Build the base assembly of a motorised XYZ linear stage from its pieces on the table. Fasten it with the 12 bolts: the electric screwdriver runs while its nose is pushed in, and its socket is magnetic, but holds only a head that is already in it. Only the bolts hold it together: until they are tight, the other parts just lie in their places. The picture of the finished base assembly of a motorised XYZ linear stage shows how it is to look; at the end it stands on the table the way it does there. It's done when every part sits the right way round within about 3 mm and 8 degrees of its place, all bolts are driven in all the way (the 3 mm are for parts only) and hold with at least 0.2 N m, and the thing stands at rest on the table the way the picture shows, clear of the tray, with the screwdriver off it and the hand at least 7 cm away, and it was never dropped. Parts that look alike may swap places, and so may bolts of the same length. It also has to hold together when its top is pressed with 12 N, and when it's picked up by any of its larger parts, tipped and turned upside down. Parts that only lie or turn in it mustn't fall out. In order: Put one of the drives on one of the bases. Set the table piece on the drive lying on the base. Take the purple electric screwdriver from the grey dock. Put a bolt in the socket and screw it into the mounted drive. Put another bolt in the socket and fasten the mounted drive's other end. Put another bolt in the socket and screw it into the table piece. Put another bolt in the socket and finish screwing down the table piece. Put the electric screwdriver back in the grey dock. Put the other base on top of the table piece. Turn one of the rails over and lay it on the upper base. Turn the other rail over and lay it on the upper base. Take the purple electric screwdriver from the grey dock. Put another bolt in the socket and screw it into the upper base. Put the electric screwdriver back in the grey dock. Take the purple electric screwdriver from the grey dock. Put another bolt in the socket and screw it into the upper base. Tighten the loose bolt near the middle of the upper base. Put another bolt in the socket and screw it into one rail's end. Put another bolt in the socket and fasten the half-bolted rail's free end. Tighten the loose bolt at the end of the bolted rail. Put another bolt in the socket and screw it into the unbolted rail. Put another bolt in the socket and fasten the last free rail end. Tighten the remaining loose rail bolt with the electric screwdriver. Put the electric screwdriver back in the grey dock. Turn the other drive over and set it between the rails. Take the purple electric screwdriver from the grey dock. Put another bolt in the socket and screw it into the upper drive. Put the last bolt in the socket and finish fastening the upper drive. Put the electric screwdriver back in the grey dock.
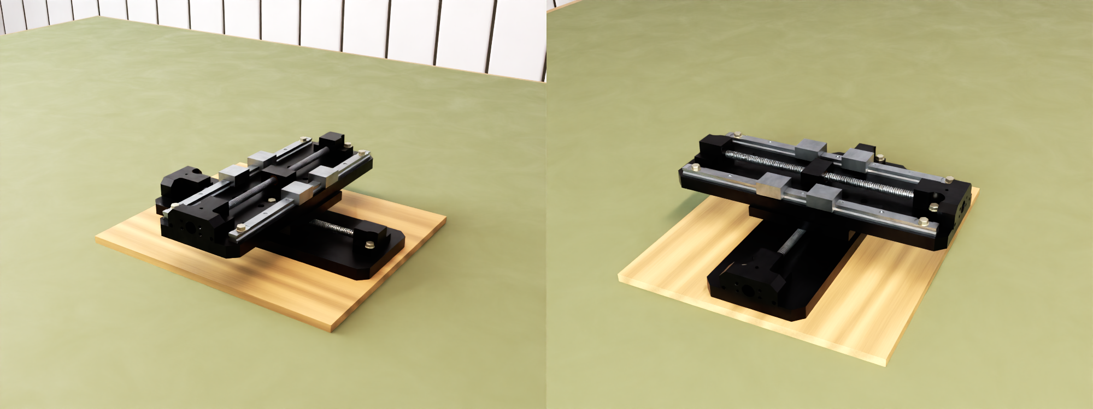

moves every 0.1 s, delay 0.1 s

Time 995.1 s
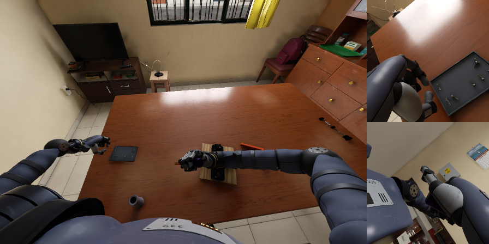C550 R502600279452473416442439553000t565596578i521545585m505541581r489539576l471545575e600588285 L389656331519598496484500401003t518466606i518440608m507457574r490460566l479461559e370587233 E509550

hold
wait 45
L503500499500503500500
L509501499500514500500
L515501500501523500500
L518501501501527500500
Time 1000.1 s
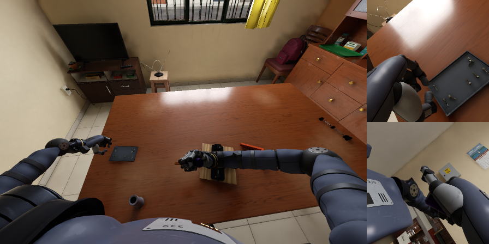C550 R502600279452473416442439553000t565596578i521545585m505541581r489539576l471545575e600588285 L391657330519598495476500403003t518466606i518440608m507457574r490460566l479461559e370587234 E509550

L519503500501527500500
L519504500501527500500
L518506500502527500500
L518509500502528500500
L518513500501527500500
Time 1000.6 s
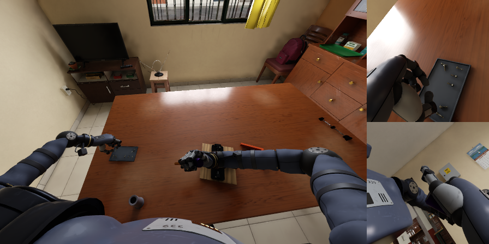C550 R502600279452473416442439553000t565596578i521545585m505541581r489539576l471545575e600588285 L402659330514598489429502430003t518466606i518440608m507457574r490460566l479461559e371590245 E509550

L516515500501524499500
L514515499500520499500
L510512499500513500500
L505507500501508500500
L502503500
